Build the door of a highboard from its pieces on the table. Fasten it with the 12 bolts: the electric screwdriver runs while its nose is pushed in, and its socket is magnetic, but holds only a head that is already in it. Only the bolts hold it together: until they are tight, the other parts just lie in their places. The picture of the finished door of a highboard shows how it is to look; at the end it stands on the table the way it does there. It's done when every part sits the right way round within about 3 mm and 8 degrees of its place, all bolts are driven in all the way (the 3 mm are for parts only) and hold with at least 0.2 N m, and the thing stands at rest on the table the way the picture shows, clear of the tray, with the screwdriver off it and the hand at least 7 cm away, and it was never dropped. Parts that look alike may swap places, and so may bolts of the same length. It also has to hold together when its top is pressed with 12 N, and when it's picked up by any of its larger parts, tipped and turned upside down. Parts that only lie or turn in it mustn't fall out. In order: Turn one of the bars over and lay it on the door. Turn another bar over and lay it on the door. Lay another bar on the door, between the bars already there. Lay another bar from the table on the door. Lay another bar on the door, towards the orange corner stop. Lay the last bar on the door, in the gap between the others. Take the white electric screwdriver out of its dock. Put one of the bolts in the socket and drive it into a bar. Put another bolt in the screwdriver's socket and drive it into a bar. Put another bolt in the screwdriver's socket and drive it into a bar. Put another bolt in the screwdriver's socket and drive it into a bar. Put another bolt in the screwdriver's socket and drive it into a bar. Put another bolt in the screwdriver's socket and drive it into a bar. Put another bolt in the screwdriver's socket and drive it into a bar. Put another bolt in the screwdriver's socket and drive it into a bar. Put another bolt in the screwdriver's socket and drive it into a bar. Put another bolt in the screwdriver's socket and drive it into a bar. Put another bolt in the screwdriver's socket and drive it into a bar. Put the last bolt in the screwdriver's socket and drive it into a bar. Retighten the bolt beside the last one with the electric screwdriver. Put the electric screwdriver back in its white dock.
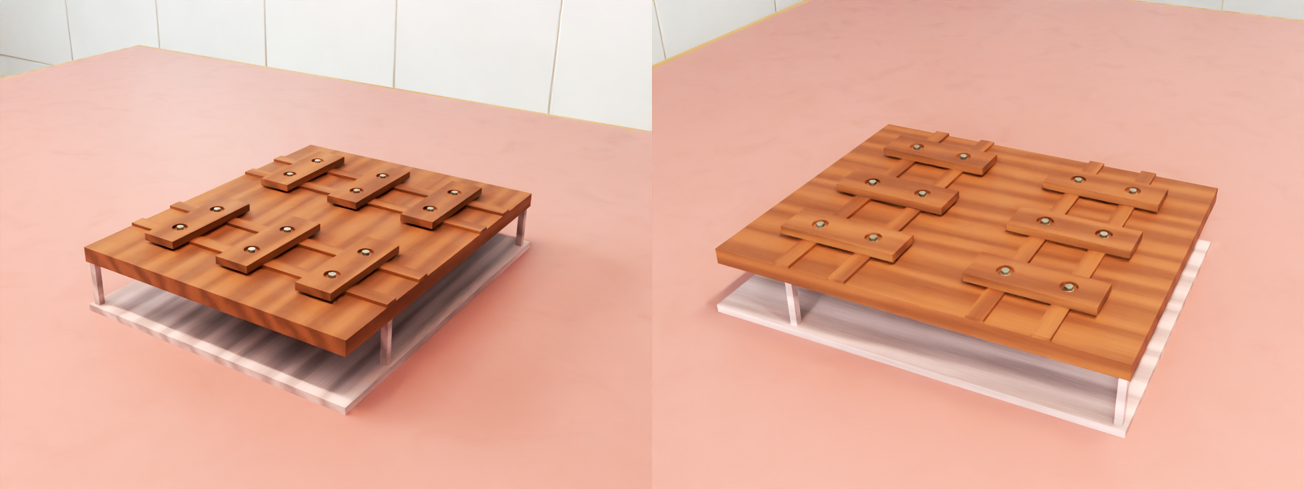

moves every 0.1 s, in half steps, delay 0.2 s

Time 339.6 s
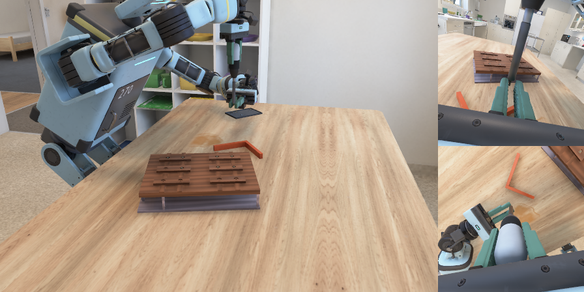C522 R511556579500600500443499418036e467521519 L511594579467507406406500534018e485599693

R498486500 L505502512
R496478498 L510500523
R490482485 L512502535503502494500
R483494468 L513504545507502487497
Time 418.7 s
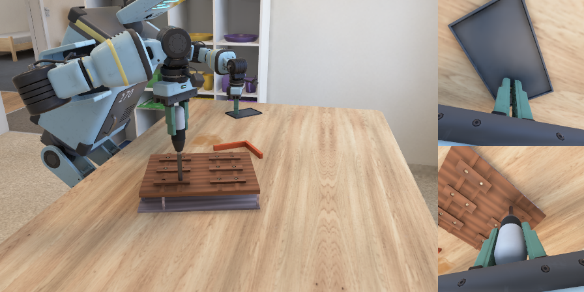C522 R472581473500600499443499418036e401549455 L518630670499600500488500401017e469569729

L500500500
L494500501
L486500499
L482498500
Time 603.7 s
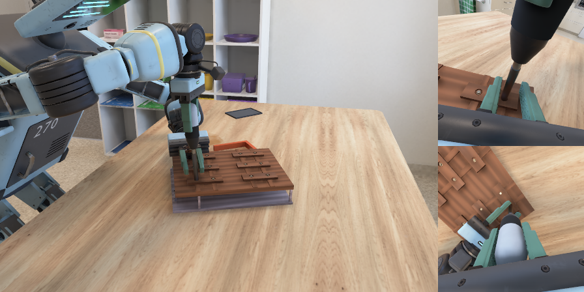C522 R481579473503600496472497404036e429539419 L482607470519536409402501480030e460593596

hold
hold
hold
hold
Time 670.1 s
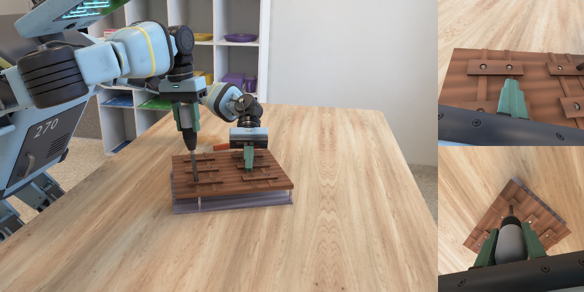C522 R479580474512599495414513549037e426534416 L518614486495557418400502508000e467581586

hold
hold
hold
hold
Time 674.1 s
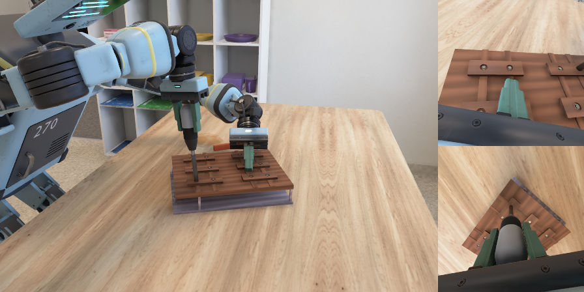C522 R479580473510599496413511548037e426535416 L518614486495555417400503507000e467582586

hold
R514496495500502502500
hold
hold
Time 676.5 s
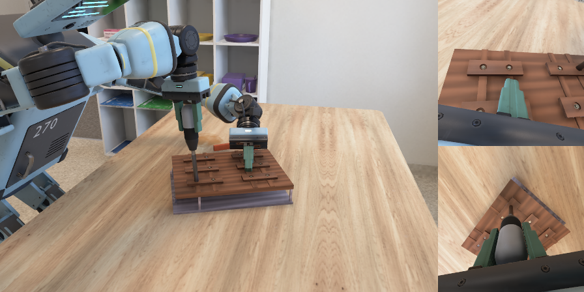C522 R480580473508600497413509548037e427535417 L518614486495555417400503507000e467582586

hold
R521494490502502500500
hold
R521494490
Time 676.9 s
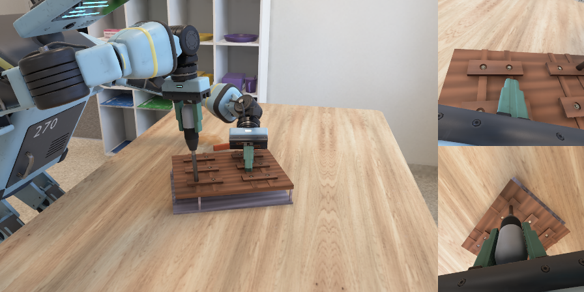C522 R480580473508600497413509548037e427535417 L518614486495555417400503507000e467582586

R523492490500502500500
hold
R523494490
R523494488
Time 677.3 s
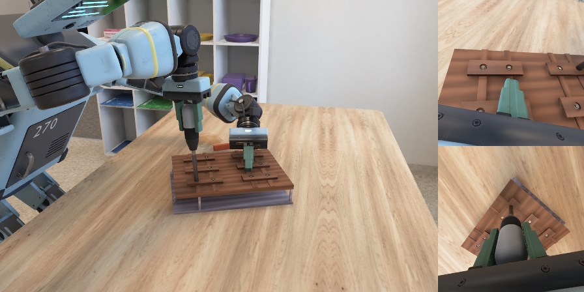C522 R481580473507600497413508548037e427535417 L518614486495555417400503507000e467582586

hold
hold
hold
hold
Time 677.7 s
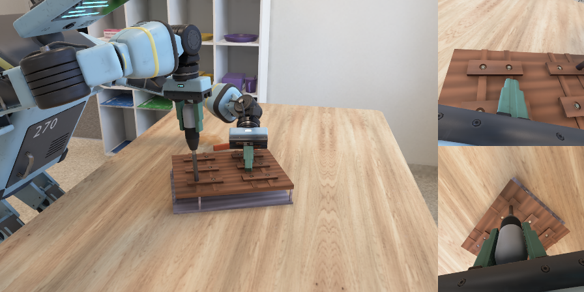C522 R481580473507600497413508548037e427535418 L518614486495555417400503507000e467582586

hold
hold
hold
L498564504
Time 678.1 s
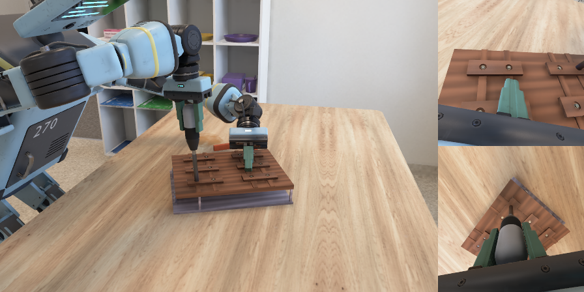C522 R481580473507600497413508548037e427535418 L518614486495555417400503507000e467582586

hold
hold
hold
hold
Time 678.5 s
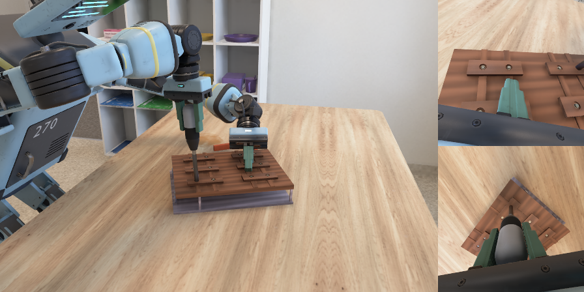C522 R481580473507600497413508548037e427535418 L518614486495555417400503507000e467582586

hold
hold
hold
hold
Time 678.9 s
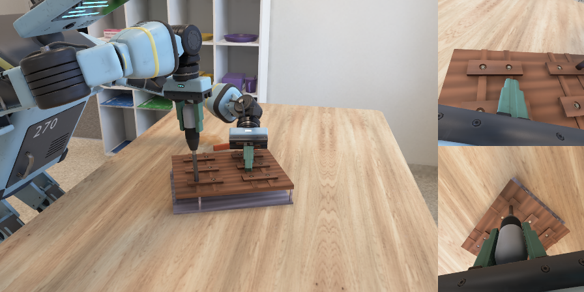C522 R481580473507600497413508548037e427535418 L518614486495555417400503507000e467582586

R521494490
hold
hold
hold
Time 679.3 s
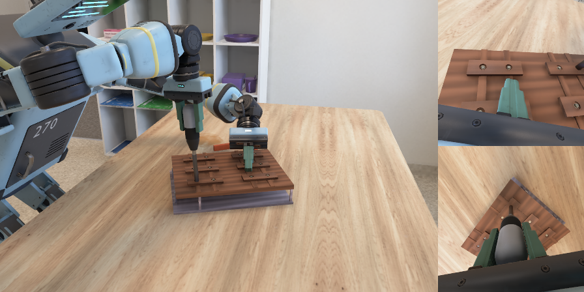C522 R481580473507600497413508548037e427535418 L518614486495555417400503507000e467582586

hold
hold
hold
hold
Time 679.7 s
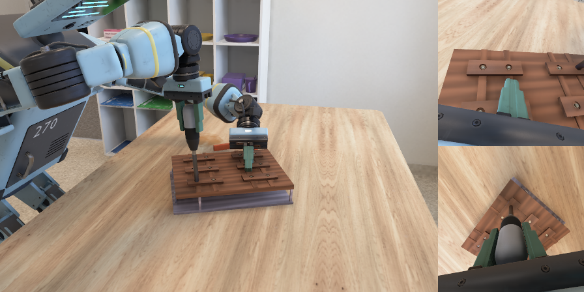C522 R481580473507600497413508548037e427535418 L518614486495555417400503507000e467582586

hold
hold
hold
hold
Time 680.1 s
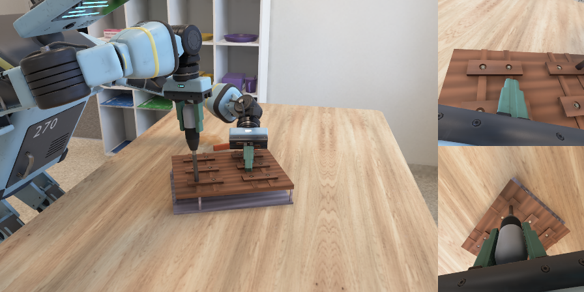C522 R481580473507600497413508548037e427535418 L518614486495555417400503507000e467582586

hold
hold
hold
hold
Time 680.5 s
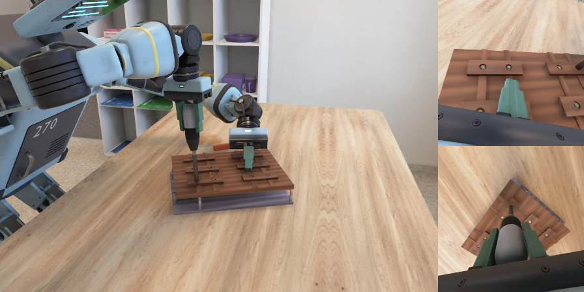C522 R481580473507600496413508548037e427535418 L518614486495555417400503507000e467582586

hold
hold
R521494490502502500500
hold
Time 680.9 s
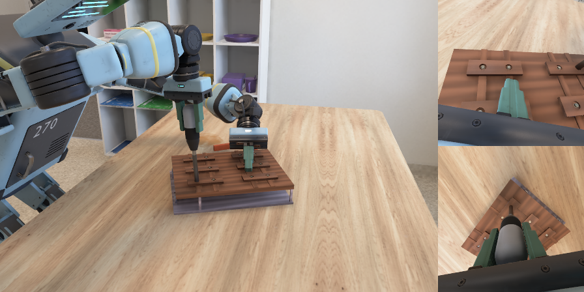C522 R481580473507600496413508548037e427535418 L518614486495555417400503507000e467582586

hold
hold
hold
hold
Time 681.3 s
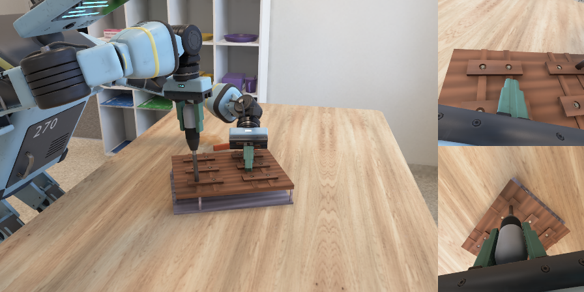C522 R481580473507600496413508548037e427535418 L518614486495555417400503507000e467582586

hold
hold
hold
hold
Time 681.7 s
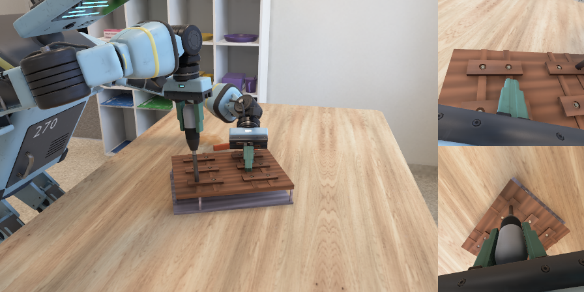C522 R481580473507600496413508548037e427535418 L518614486495555417400503507000e467582586

hold
hold
hold
hold
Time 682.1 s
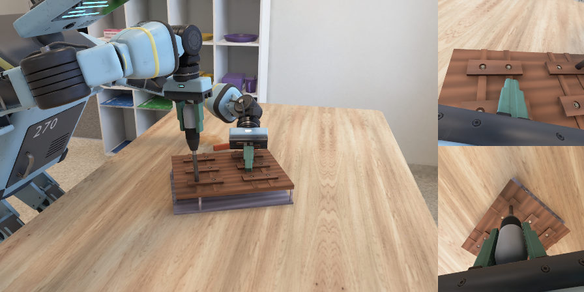C522 R481580472507600496413508548037e427535418 L518614486495555417400503507000e467582586

hold
hold
hold
hold
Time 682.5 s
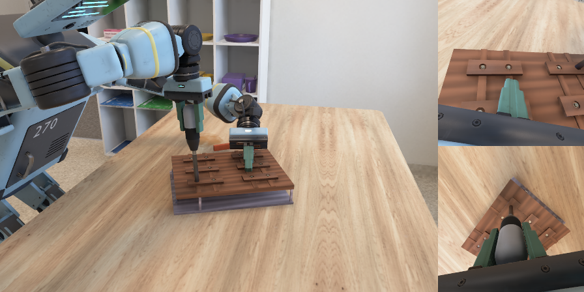C522 R481580472507600497413508548037e427535418 L518614486495555417400503507000e467582586

hold
hold
hold
hold
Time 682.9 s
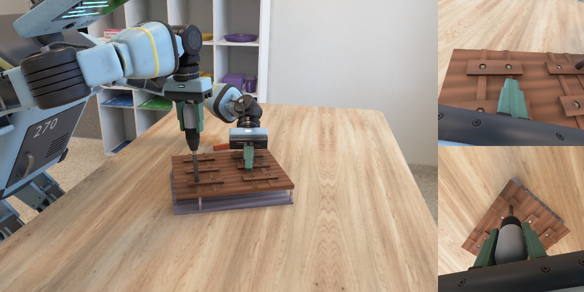C522 R481580472507600496413508548037e427535418 L518614486495555417400503507000e467582586

hold
R519494492502502498500
R518494494
R516494494500502496500
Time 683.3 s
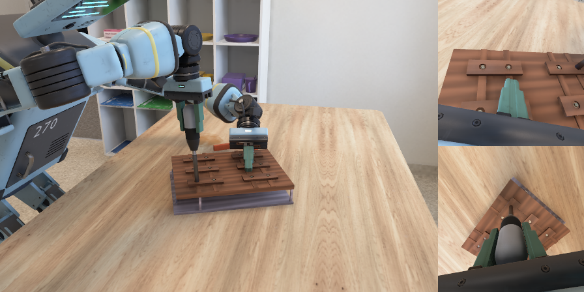C522 R481580472507600496413508548037e427535417 L518614486495555417400503507000e467582586

R516494494
R514496495500502496500
R514496495
R514496495500500496500
